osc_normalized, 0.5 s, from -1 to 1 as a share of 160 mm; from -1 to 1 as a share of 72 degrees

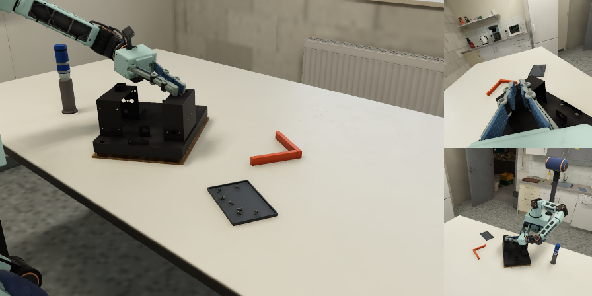R 539 -90 156, 5 -96 -27, -100 -5 0, 13. Base. Camera -203 -953 514, 66 62 -42, 69 -73 0

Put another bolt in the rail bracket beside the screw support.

[0.004, -0.004, -0.021, 0.000, 0.000, 0.000, 0.81, 0.000, 0.000, 0.000]
